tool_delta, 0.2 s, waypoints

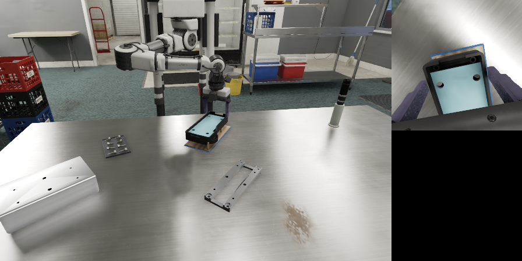R 92 439 997, 4 100 8, 88 0 -48, 96. Base. Camera 520, 0 47 88, 100 1 0

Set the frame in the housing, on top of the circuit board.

R489509477500501499500 B500500500
